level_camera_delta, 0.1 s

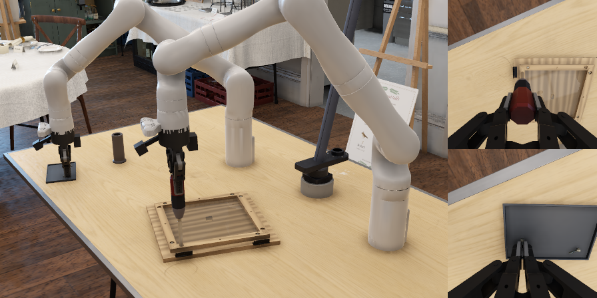R -531 793 1800, 0 100 0, -25 0 97, 2. L -126 618 1322, 1 100 -2, -25 2 97, 32. Camera 821, -1 37 93, 100 2 0

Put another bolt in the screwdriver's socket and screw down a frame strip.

R501502500500500499499 L501505499500500500490
